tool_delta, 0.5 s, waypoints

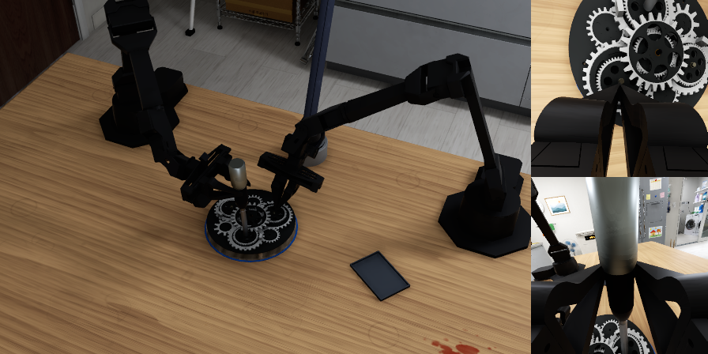R -64 1042 1089, 84 0 -55, -54 10 -83, 29. L 13 1187 1183, -30 92 -26, -88 -16 45, 0. Camera 1231, -1 68 73, 100 1 0

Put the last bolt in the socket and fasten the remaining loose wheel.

R500500507500494500489 L500500500500500500501
